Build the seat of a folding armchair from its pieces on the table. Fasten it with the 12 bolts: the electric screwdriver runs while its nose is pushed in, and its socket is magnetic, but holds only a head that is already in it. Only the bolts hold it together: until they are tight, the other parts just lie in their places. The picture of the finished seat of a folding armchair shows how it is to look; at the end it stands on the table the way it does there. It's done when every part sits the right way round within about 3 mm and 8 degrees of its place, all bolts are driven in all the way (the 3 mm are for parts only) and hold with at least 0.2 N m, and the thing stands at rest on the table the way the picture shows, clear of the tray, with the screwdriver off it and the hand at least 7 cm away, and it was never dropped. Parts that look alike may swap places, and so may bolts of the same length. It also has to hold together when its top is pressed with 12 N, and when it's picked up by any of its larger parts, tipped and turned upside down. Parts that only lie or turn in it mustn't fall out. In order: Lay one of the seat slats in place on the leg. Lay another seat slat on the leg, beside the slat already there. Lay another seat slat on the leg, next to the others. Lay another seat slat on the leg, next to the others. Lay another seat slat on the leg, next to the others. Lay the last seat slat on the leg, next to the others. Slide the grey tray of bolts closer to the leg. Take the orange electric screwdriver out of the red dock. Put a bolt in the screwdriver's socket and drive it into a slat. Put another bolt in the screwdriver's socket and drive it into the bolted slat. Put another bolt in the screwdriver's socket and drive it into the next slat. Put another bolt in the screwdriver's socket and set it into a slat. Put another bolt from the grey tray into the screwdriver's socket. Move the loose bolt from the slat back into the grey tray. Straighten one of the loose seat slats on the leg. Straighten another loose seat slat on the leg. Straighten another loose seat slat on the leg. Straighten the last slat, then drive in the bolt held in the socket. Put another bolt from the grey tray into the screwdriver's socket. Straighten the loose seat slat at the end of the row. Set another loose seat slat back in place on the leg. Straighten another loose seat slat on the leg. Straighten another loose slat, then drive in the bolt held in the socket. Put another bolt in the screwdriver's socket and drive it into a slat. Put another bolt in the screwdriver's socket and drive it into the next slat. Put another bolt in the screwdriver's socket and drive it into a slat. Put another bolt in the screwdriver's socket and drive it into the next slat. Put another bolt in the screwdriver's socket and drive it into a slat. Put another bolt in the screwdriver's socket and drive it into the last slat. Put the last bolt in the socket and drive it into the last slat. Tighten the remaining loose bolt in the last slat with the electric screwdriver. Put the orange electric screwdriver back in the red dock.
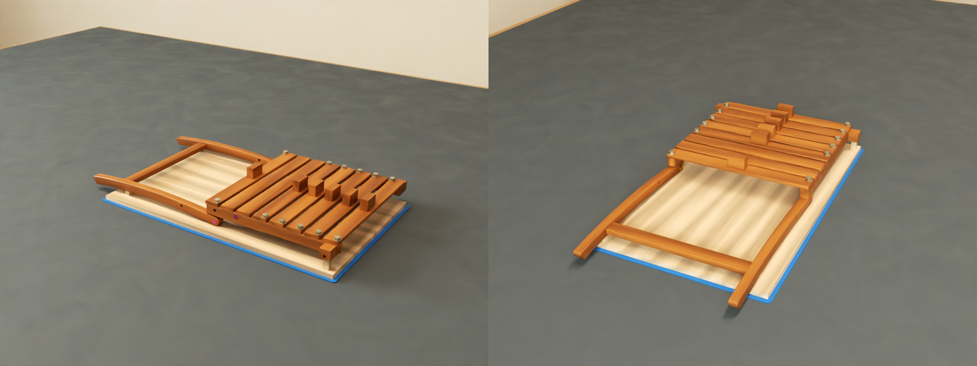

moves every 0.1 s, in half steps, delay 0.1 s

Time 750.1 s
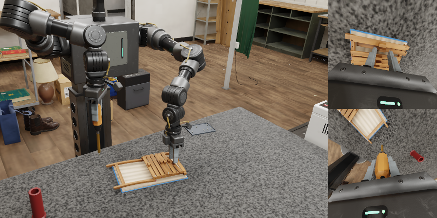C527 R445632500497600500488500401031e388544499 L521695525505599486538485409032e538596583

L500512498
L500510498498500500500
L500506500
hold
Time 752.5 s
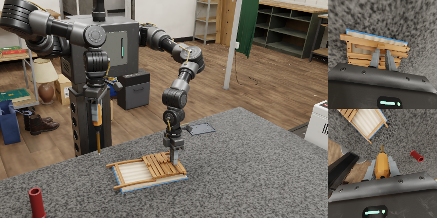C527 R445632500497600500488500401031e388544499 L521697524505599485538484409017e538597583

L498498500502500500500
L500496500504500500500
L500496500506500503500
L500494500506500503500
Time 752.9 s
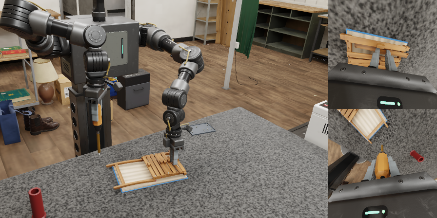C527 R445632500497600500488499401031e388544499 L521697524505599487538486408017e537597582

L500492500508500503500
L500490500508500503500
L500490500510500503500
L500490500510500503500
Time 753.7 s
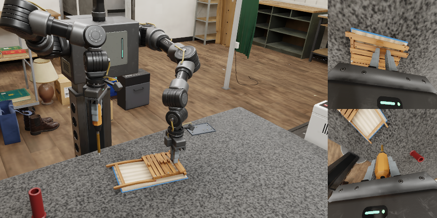C527 R445632500497600500488500401031e388544499 L521693523501600498538498407017e531596578

hold
hold
hold
hold
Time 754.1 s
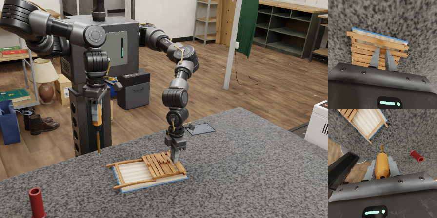C527 R445632500497600500488500401031e388544499 L521693523500600500538500407017e530596578

hold
hold
hold
hold
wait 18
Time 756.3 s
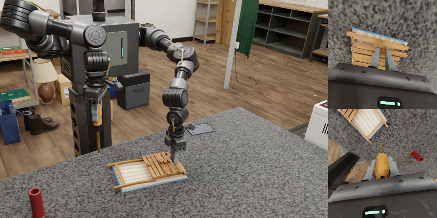C527 R445632500497600500488500401031e388544499 L521693523500600500538500407017e530596578

hold
hold
hold
hold
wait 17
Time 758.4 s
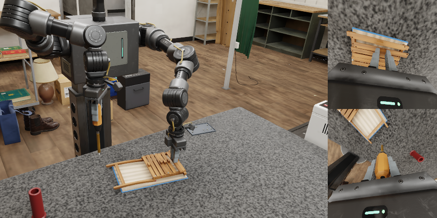C527 R445632500497600500488500401031e388544499 L521693523500600500538500407017e530596578

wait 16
L498500504
L495500510500502500500
L495502514e508492505
L496502516500502500500
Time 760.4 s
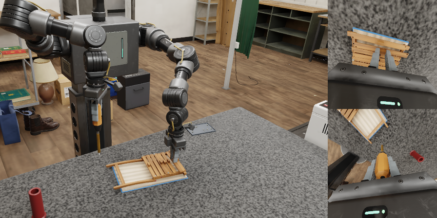C527 R445632500497600500488500401031e388544499 L520693524500600500537500407017e531595578

L499504512
L499508508
L500508502
L498508502
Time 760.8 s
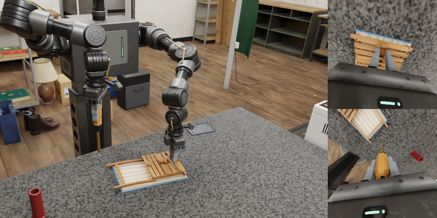C527 R445632500497600500488499401031e388543499 L520694526500600500537500407017e532595579

L498506502
hold
hold
hold
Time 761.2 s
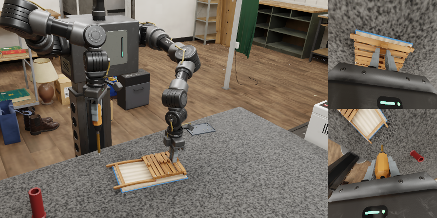C527 R445632500497600500488499401031e388543499 L520695526500600500537500407017e532596579

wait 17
L500502500500500500515
hold
hold
hold
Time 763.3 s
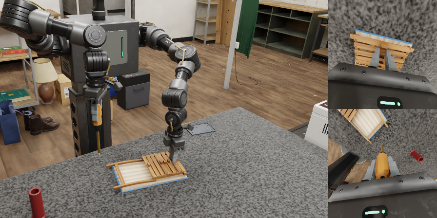C527 R445632500497600500488499401031e388543499 L520695526500600500537500407026e532596579

hold
hold
L500494502
L500484502
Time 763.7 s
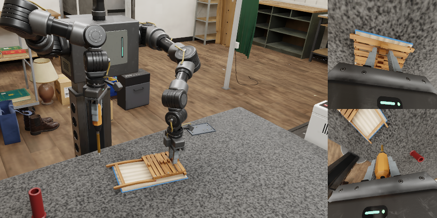C527 R445632500497600500488500401031e388543499 L520695526500600500537500407032e532596579

L500474502
L500468502
L500472500
L500484502
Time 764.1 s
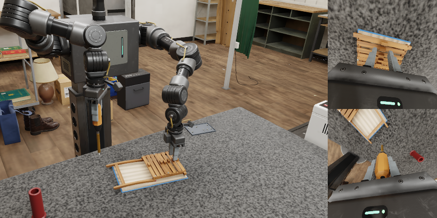C527 R445632500497600500488500401031e388543499 L520690527500600500537500407032e534592580

hold
hold
hold
hold
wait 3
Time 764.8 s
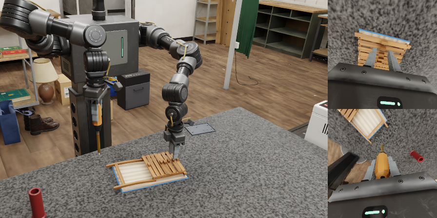C527 R445632500497600500488500401031e388543499 L520689527500600500537500407032e534592580

hold
hold
hold
hold
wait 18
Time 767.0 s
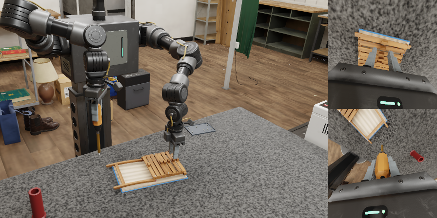C527 R445632500497600500488500401031e388543499 L520689527500600500537500407032e534592580

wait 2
L500500500500500500505
L492502497
L485506492
L479510490500502500500
L479516490500502500497
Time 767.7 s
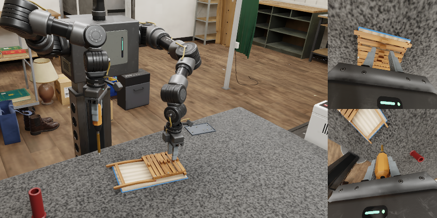C527 R445632500497600500488499401031e388543499 L518690525500600500536500407037e531593578

L482518494
L490520499
L496516502
L498516502
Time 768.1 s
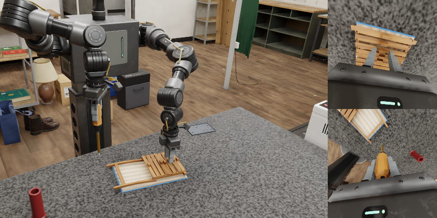C527 R445632500497600500488500401031e388543499 L515694525500600500536500407034e529596577

hold
L500504502
hold
L500500502500500500466
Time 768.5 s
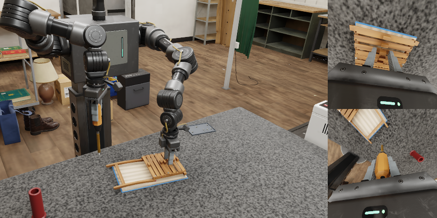C527 R445632500497600500488500401031e388543499 L515695525500600500536500407034e529597577

hold
hold
hold
hold
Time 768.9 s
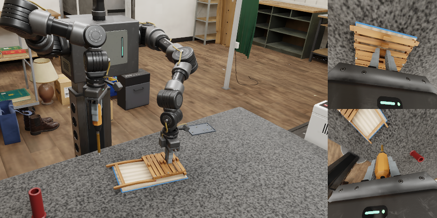C527 R445632500497600500488500401031e388543499 L515696525500600500536500407017e529597577

hold
hold
hold
hold
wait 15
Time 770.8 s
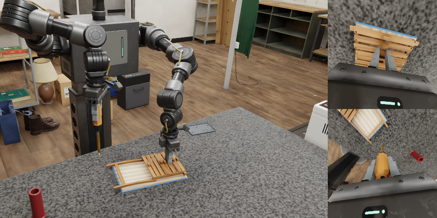C527 R445632500497600500488500401031e388543499 L515696525500600500536500407017e529597577

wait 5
L504498500
L506498501
L506500501
L502502500
hold
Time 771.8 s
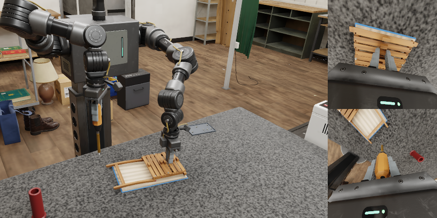C527 R445632500497600500488499401031e388543499 L516696525500600500536500407017e529597577

L500502500
hold
hold
hold
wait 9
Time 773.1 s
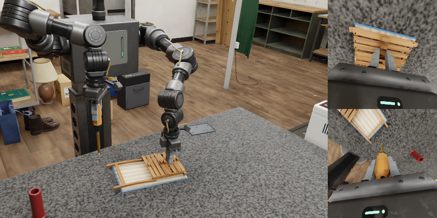C527 R445632500497600500488499401031e388543499 L516696525500600500536500407017e529597577

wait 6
L500502500500500500515
hold
hold
hold
L500496500
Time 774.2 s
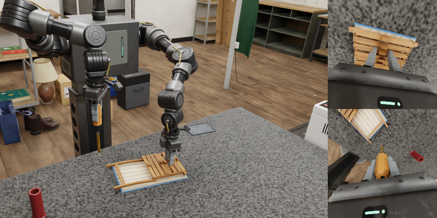C527 R445632500497600500488500401031e388543499 L516696525500600500536500407032e529597577

L500484500
L500470500
L500466502
L500468502
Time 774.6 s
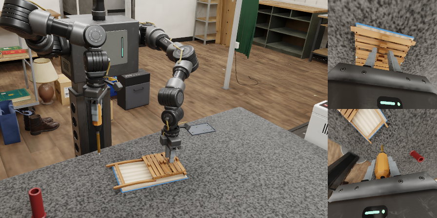C527 R445632500497600500488500401031e388543499 L516692525500600500536500407032e530594577

L500480500
hold
hold
hold
hold
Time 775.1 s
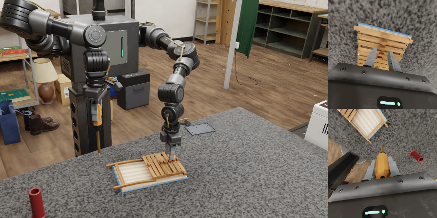C527 R445632500497600500488500401031e388543499 L516689525500600500536500407032e530592578

hold
hold
hold
hold
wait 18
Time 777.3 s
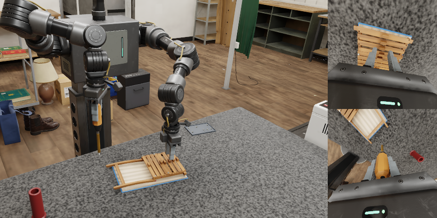C527 R445632500497600500488500401031e388543499 L516689525500600500536500407032e530592578

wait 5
L500498500500500500505
L494502497
L486506495
L479512492500500500497
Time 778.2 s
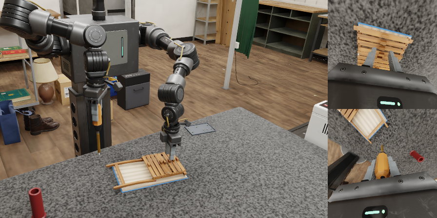C527 R445632500497600500488499401031e388543499 L515689524500600500536500407037e529593577

L477516490
L481518492
L488520495500502500500
L496520498
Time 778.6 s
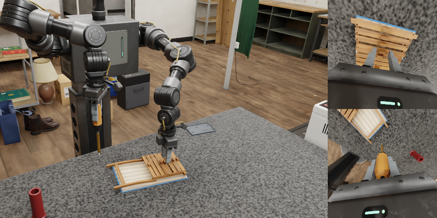C527 R445632500497600500488500401031e388543499 L511693522500600500536500407034e525596575

L498518500
L500510500
L500504500
hold
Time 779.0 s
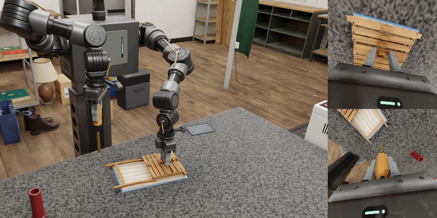C527 R445632500497600500488500401031e388543499 L511696522500600500535500406034e524598575

L500500502500500500466
hold
hold
hold
